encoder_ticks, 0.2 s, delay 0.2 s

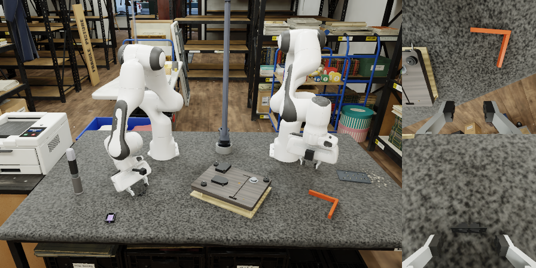R joints -9 19 -7 151 94 37 17, 431 -419 26, 33 50 -80, 83 -55 0, 71. L joints -10 -9 14 147 3 42 -28, 499 333 218, 0 0 -100, 50 87 0, 39. Camera 1585 -91 879, -90 -3 -44, -3 100 0
1941,2267,1973,3762,3119,2469,2245,71,1935,1951,2204,3719,2083,2522,1724,39

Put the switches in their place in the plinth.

1945,2289,1980,3749,3142,2468,2230,71,1936,1951,2203,3719,2084,2522,1723,39
